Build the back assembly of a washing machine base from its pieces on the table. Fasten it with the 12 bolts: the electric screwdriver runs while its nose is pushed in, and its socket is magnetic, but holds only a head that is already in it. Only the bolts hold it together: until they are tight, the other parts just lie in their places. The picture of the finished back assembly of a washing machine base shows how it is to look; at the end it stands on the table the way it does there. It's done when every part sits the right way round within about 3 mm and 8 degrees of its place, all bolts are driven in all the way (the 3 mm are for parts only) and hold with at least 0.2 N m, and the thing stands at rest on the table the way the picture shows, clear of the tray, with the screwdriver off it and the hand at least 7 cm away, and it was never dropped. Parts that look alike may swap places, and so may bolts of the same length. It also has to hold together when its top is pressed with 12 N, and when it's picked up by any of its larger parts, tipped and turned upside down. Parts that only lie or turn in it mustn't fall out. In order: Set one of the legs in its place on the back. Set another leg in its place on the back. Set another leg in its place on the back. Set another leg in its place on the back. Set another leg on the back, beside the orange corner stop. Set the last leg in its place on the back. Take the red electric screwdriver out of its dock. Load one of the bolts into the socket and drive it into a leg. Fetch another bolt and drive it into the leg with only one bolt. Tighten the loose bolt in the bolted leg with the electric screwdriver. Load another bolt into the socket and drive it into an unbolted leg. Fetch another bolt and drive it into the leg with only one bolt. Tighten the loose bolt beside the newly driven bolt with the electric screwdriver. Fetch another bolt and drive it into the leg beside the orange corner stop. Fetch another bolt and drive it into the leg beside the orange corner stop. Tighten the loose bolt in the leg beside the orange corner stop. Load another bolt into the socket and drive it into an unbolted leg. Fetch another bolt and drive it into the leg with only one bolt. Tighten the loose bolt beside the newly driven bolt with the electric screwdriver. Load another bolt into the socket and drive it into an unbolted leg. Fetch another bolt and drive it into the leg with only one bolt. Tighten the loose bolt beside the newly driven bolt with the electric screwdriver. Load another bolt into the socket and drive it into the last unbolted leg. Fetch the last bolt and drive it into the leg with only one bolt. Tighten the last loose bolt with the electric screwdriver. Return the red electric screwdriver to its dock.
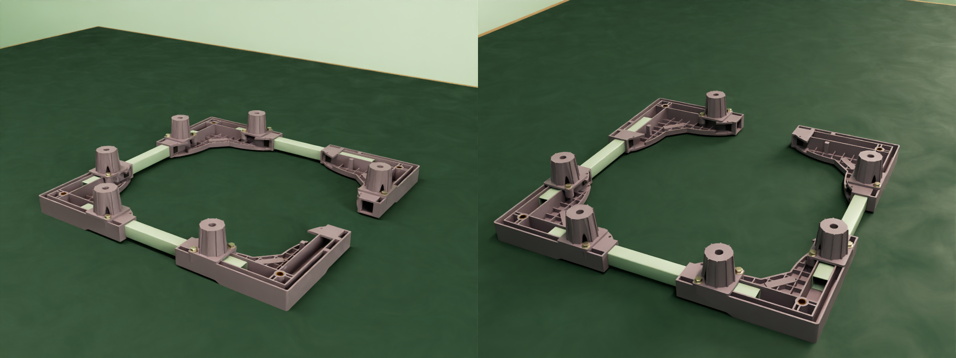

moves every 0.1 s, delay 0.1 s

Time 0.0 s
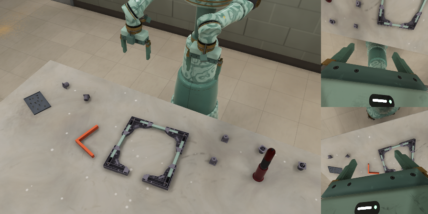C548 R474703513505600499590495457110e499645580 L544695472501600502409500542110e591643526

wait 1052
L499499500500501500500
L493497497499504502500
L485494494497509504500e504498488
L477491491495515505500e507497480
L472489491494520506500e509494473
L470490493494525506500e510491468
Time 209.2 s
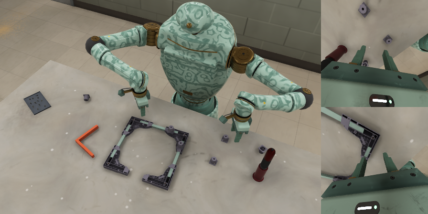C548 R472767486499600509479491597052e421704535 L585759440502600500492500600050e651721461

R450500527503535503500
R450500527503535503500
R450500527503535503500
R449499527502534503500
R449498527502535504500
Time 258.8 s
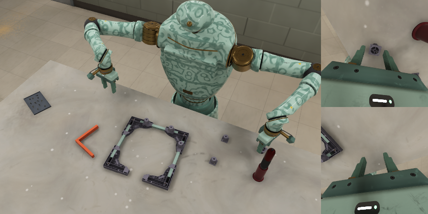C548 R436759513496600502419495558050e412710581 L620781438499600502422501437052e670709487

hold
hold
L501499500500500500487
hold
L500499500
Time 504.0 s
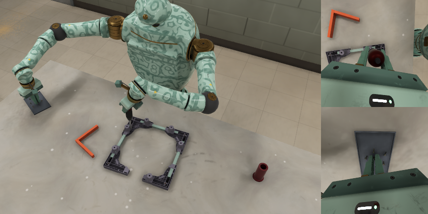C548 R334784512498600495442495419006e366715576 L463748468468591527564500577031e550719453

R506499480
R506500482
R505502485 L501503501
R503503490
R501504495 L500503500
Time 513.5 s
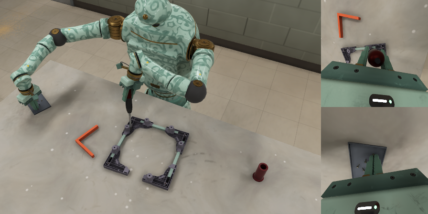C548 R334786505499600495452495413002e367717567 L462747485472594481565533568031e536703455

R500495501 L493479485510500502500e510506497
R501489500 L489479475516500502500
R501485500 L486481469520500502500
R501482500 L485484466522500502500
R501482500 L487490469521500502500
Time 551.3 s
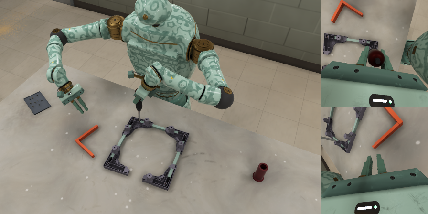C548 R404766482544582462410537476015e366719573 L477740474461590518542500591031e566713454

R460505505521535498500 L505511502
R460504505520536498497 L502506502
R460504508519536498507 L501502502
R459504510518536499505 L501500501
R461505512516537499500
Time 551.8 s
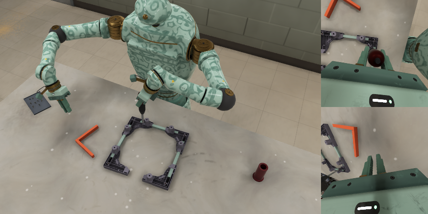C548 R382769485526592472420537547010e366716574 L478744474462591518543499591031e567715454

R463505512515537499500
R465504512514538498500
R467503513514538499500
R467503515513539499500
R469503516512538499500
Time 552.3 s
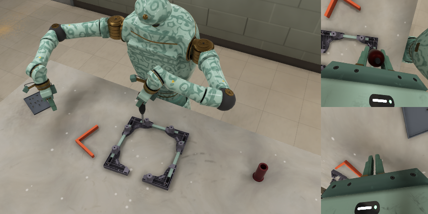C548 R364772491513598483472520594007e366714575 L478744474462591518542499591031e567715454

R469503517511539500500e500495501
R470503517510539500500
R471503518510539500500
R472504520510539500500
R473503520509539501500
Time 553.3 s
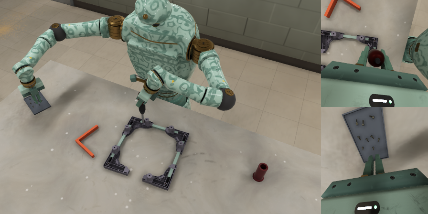C548 R338779509504600503581495558007e366715575 L478744474462591518542499591031e567715454

R499512502
R500509501500501500500
hold
hold
hold
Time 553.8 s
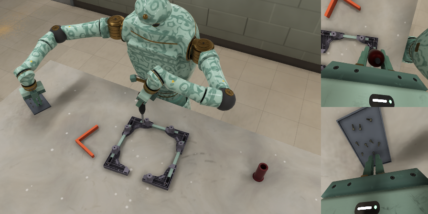C548 R338783509504600504583495556007e366717575 L478744474462591518542499591031e567715454

hold
hold
hold
hold
hold
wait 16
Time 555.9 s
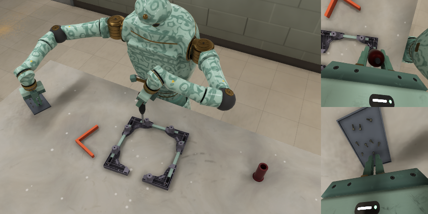C548 R338783509504600504583495556007e366717575 L478744474462591518542499591031e567715454

hold
hold
hold
hold
hold
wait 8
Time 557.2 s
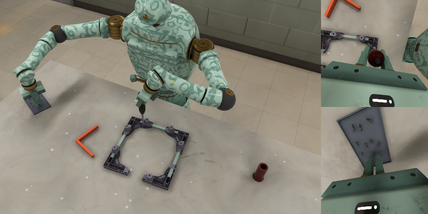C548 R338783509504600504583495556007e366717575 L478744474462591518542499591031e567715454

hold
hold
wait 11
L502499501
L503500501
L503500502
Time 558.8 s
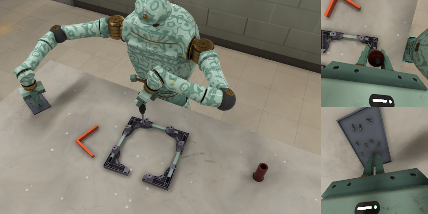C548 R338783509504600504583495556007e366717575 L479744474462591518542499591031e568715454

L502501502
L502501501
L501501500
L500501500
L500501501
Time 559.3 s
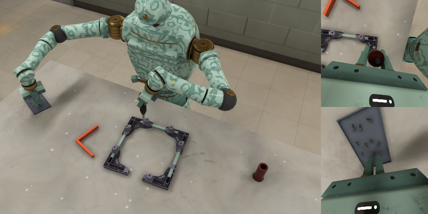C548 R338783509504600504583495556007e366717575 L479745475462591518542499591031e568716454

L501499501
hold
hold
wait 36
L500498501
hold
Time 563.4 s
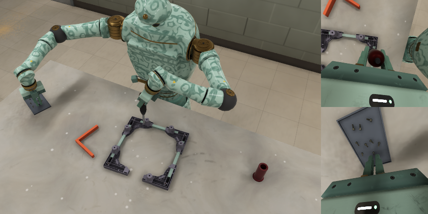C548 R338783509504600504583495556007e366717575 L479745475462591518543499591031e568716454

L500497501
hold
L500499501
L500500500
L500501500
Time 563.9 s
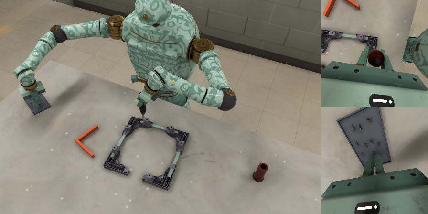C548 R338783509504600504583495556007e366717575 L479745475462591518543499591031e568716454

hold
L500500501
hold
L500500500
L500501500
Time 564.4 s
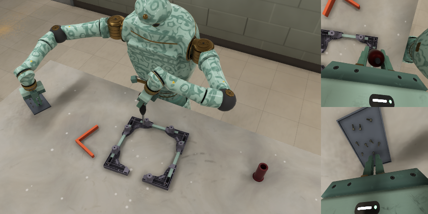C548 R338783509504600504583495556007e366717575 L479746475462591518542499591031e568716454

hold
L501500501
hold
hold
hold
L500499501500500499500
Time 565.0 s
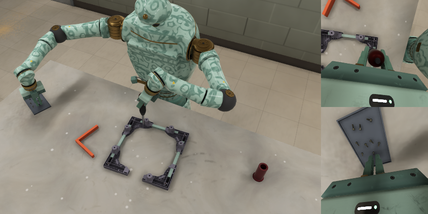C548 R338783509504600504583495556007e366717575 L479746475462591518542500591031e568717454

hold
hold
hold
hold
hold
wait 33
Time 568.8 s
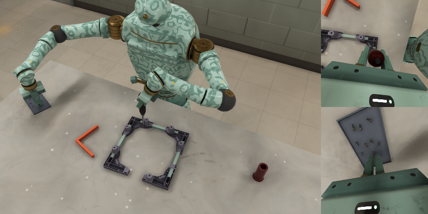C548 R338783509504600504583495556007e366717575 L478746475462591518542499591031e568717454

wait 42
R500500500 L501500500
R500502500 L501501500
R501504500 L501503500
R501506501 L501504501
R501506501
R500505501 L501503501
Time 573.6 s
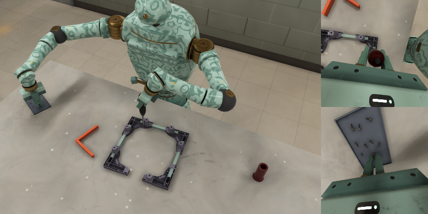C548 R338785509504600504583495556007e366718574 L479747475462591518542500591031e568717454

R500503500
L501503501
hold
R500500500500500500493
hold
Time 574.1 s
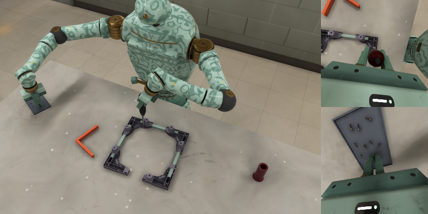C548 R338786509504600504583495556006e366718574 L479747475462591518542500591031e568717454

hold
hold
hold
hold
L501503500
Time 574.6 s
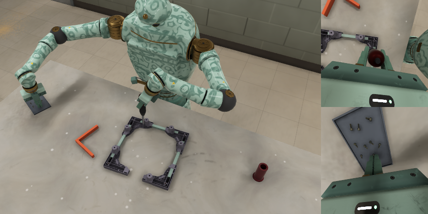C548 R338786509504600504583495556002e366718574 L479747475462591518542500591031e568717454

hold
hold
R501499501 L501500501
R501498501 L501498501
R500494501 L501498501
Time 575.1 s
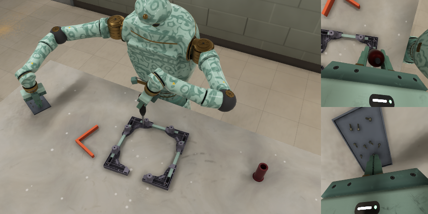C548 R338786509504600504583495556002e366718574 L479747475462591518542499591031e568717454

R500489500
R500484500
R501480500
R501481500
R501485500
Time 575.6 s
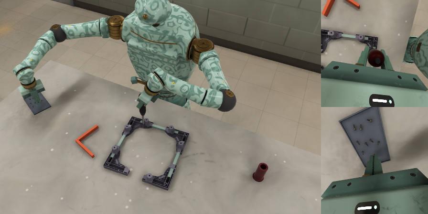C548 R338778509504600504583495556002e366715575 L479747475462591518542500591031e568717454

R501492500
hold
hold
hold
hold
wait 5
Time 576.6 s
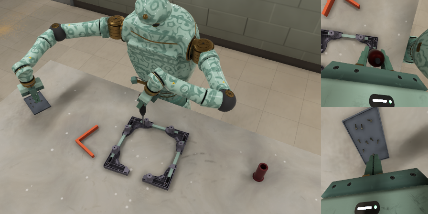C548 R338776509504600504583495556002e366714575 L479747475462591518542500591031e568717454

R500499501
hold
hold
hold
hold
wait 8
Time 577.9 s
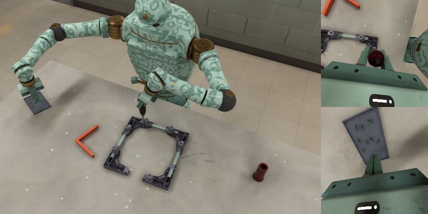C548 R338776509504600504583495556002e366714575 L479747475462591518542500591031e568717454

hold
hold
hold
hold
hold
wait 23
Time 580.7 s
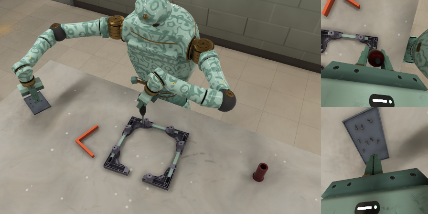C548 R338776509504600504583495556002e366714575 L479747475462591518542500591031e568717454

hold
hold
hold
hold
hold
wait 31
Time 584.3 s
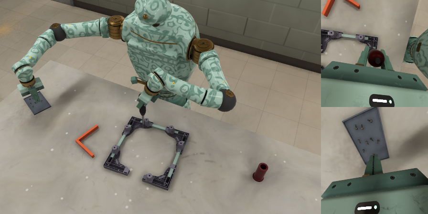C548 R338776509504600504583495556002e366714575 L479747475462591518542500591031e568717454

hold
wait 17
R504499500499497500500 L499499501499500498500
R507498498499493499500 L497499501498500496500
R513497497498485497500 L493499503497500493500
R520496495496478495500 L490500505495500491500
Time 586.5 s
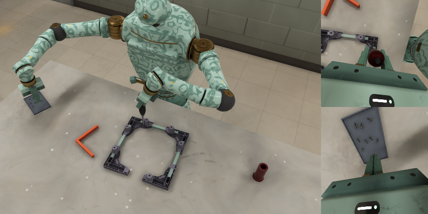C548 R340776508505600503578494562002e366714576 L477747475465592517542499591031e564715453

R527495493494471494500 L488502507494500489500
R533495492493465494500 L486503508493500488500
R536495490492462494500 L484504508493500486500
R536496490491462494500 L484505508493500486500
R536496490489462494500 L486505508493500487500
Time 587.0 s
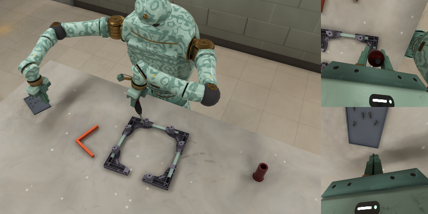C548 R356774504515599497530498595003e365714578 L470748479487599507542499591031e543703453

R537496490488462495500 L487505508493501489500
R537495490487463496500 L490502506494501491500
R538496490486463496500 L492499505496500493500
R537495491484463496500 L494492504497500496500
R537495491483463497500e500500500 L496485503499500499500
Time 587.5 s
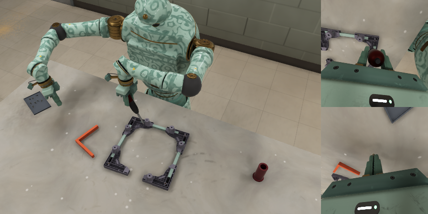C548 R375772498527596489464520591002e366716579 L464750482506600498543500590031e528695458

R537495491482464498500 L496479501501498504500
R536494490481465499500 L495477499503497508500
R537495490479465499500 L493477496504496512500
R537495490478466499500 L492479494505495515500
R537495490477467500500 L491481494507494517500
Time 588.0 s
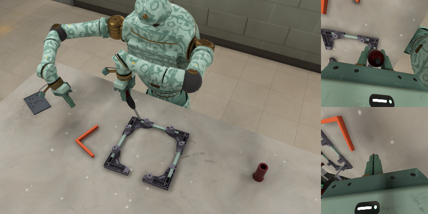C548 R394770493540589479420545540002e366718578 L461740481493600501538501592031e534694457

R536495490477468501500 L491481494508494519500
R535494490476469501500 L491482494508494519500e522523492
R535493490475469501500 L492482494508494519500
R535494490473470502500 L492482494509494518500
R537495490472471503500 L492481493509494519500
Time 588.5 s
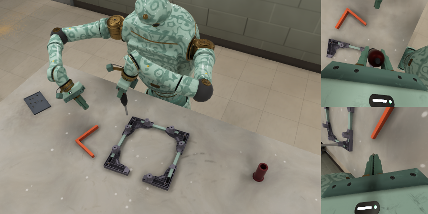C548 R413767488553579469416545469002e366722574 L456731478460591513528499596031e546705453

R537495491472472503500 L492481493509495518500
R537495491471472504500 L492482494510496518500
R533495492473476503500 L491488496509496515500
R528495493476479503500e503507491 L491495497507497512500
R520496495482485502500 L492502499504498508500
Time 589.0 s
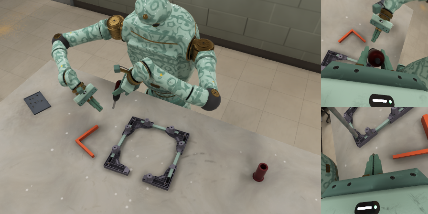C548 R431765483566565462442511419002e368728569 L451724475434572521521490597031e552716452

R514497497487490502500 L493507501502499505500
R508499499493495501500 L495508502501499502500
L497507502
L499504502
hold
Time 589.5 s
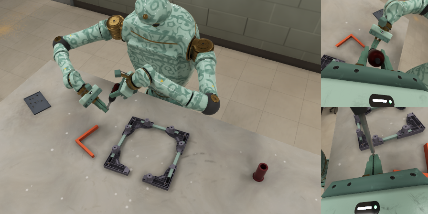C548 R436764482569560460453496412002e369729568 L448728475429567522520488597031e552721453

L500499501
hold
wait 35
L502500501
L503501501
L503502500
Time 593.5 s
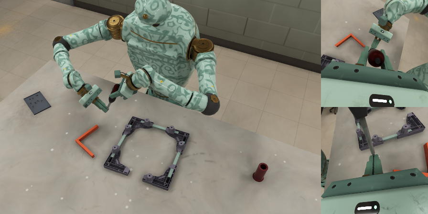C548 R436764482569560460453496412002e369729568 L448728475429567522520488597031e552722453

hold
L501501501
L500501501
hold
hold
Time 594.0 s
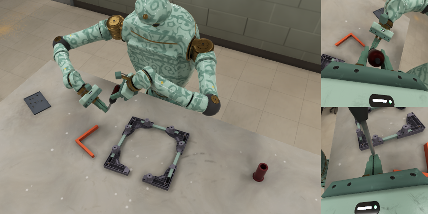C548 R436765482569560460453496412002e369729568 L448730475429567522520488597031e553723453

L501499501
L501499502
L500499502
L499499501
R500498500
L500499500
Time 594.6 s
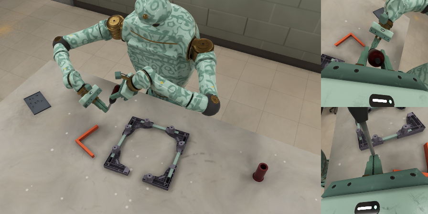C548 R436765482569560460453496412002e369729568 L448730475429567523520488597031e552722453

L501500500
R501499501 L501501501
L500502502
L499503502
L498504502
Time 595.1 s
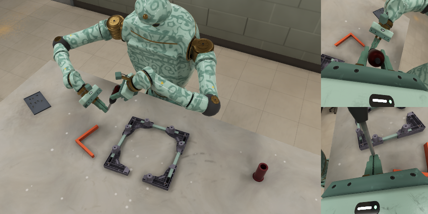C548 R436765482569561460453496412002e369729568 L448730475429567523520488597031e553723453

L498505502
hold
hold
L501499500
L501496500
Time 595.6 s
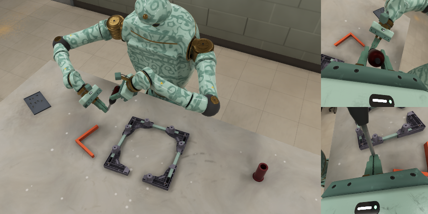C548 R436765482569561460453496412001e369729568 L448731475429567522520488597031e553723453

L501497500
hold
hold
hold
hold
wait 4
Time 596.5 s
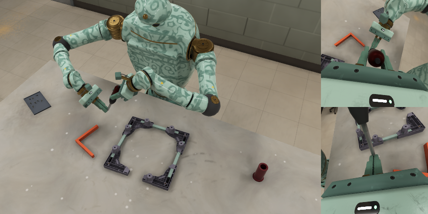C548 R436764482569560460453496412002e369729568 L448730475429567523520488597031e553723453

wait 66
R501499500500500500514
R501499500500500500513
L500498501
R500500501
hold
hold
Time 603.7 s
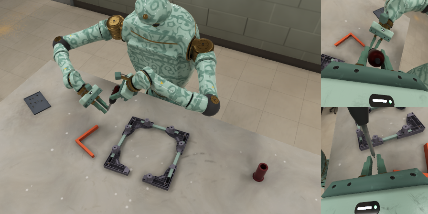C548 R436765482569560460453496412015e369729568 L448730475429567522520488597031e552723453

R500499501
R499498501 L501498500
R496498502 L503496501
R490497505500499501500 L509494501499501499500
R484496509500499502500 L516494502498503497500
R474496514500498505500 L528496503495505494500
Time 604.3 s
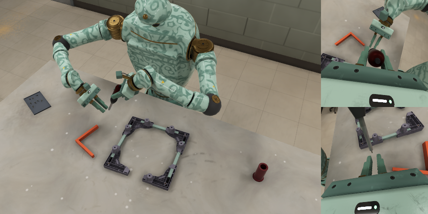C548 R432764483569561461453496412015e368728570 L451729475431569523521489597031e555721453

R464499518500497508500 L540500505493506491500
R456502521501496512500 L551504507491508488500
R451505523501495514500 L556509508491510486500
R448506523502494514500 L556511508491511485500
R445508523502494514500 L551513507492510486500
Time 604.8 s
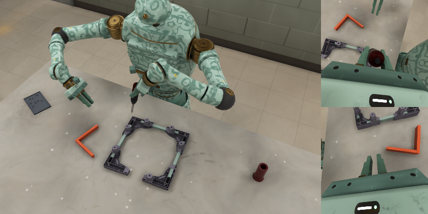C548 R409765494558574466462488408015e366721581 L477732478450585520534498594031e570713454

R445507522502494515500 L538516506494508489500
R447507522503493515503 L524519505496506493500
R447507523503493515500 L512520502498504496500
R448509525503493514495 L504517499
R447508525503493514500 L500511500
